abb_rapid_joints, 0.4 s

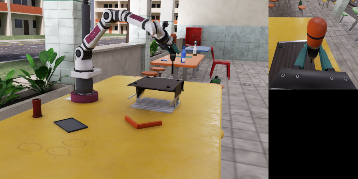R joints 18 40 67 31 98 42, 533 46 1082, 27 82 -51, 96 -29 5, 34. Camera 773 -1317 1193, -31 92 -23, 94 33 3
MoveAbsJ [18.0,40.1,67.1,30.8,97.7,42.4], vmax, fine, tool0;
g_MoveTo 33.8;

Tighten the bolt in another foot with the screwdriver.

MoveAbsJ [24.7,45.1,63.1,27.8,102.0,40.0], vmax, fine, tool0;
g_MoveTo 1.4;
